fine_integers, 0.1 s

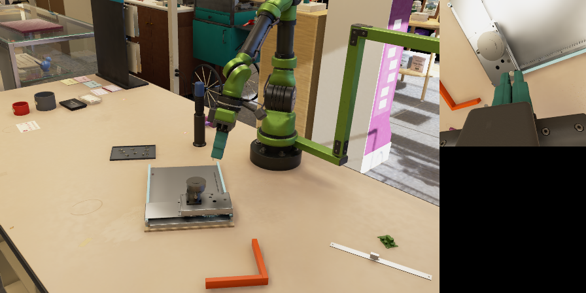R 311 60 144, 32 4 -95, -74 -61 -28, 6. Camera 991 820 658, -60 -67 -44, -75 66 2
31142,5981,14354,-26377,12885,-4084,616

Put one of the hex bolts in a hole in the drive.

32030,10326,13157,-27954,11696,-4751,0
